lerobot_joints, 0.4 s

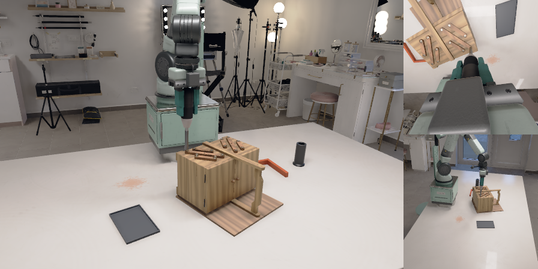R joints -24 14 -40 125 13 45 -31, 351 -98 300, 0 0 -100, 14 -99 0, 35. Camera 1160 -374 549, -87 35 -35, 37 93 2
{"j1.pos": -24.4, "j2.pos": 13.8, "j3.pos": -39.7, "j4.pos": 125.1, "j5.pos": 12.8, "j6.pos": 44.8, "j7.pos": -31.3, "grip.pos": 37}

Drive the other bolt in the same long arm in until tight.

{"j1.pos": -24.0, "j2.pos": 14.4, "j3.pos": -39.4, "j4.pos": 125.6, "j5.pos": 13.5, "j6.pos": 43.9, "j7.pos": -32.0, "grip.pos": 0}
